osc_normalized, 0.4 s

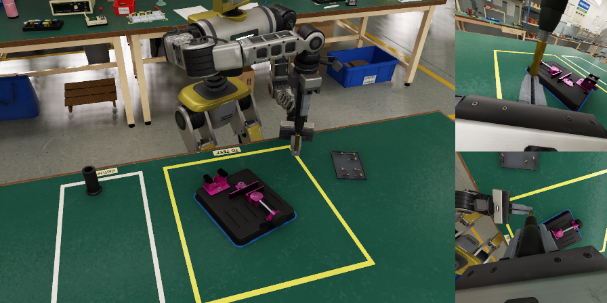R 437 -45 260, -1 1 -100, 92 -38 -1, 34. L 430 -37 93, 70 -70 -16, -71 -71 0, 4. Base. Camera 1107 -809 841, -64 48 -60, 60 80 0

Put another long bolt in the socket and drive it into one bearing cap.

[0.000, 0.000, 0.000, 0.000, 0.000, 0.000, 0.56, -0.001, 0.003, -0.004, 0.000, 0.000, 0.000, 0.66, 0.000, 0.000, 0.000]
